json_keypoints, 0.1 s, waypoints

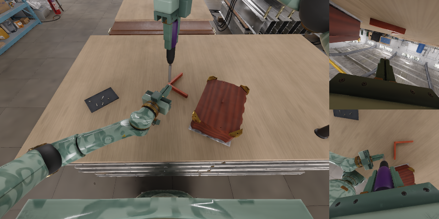R 571 -21 311, 0 0 -100, 86 -50 0, 34. L 562 -16 110, 86 -50 -5, 50 87 0, 2. Base. Head 0 56. Camera 169 0 526, 56 0 -83, 0 -100 0
{"right": {"points": [571.2, -20.8, 430.7, 547.8, -7.4, 310.6, 594.8, -34.8, 310.7]}, "left": {"points": [458.1, 44.3, 116.3, 567.3, -6.3, 110.0, 556.3, -25.4, 110.0]}, "base": [0.0, 0.0, 0.000], "head": [0.001, 0.978]}

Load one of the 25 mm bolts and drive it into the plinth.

{"right": {"points": [570.5, -21.0, 431.7, 551.8, -10.0, 311.6, 590.3, -32.1, 311.8]}, "left": {"points": [457.9, 44.2, 117.2, 567.0, -6.4, 110.2, 556.0, -25.4, 110.4]}, "base": [0.0, 0.5, 0.000], "head": [0.011, 0.969]}
